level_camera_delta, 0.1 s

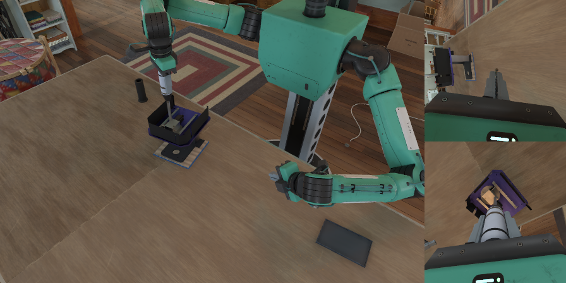R -166 572 845, 0 100 0, -48 0 88, 36. L 186 763 608, -36 62 70, 35 78 -51, 2. Base. Camera 883, -1 70 71, 100 2 0

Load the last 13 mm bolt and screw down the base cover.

R500503499499500499490 L486494512512489491498 B500500500
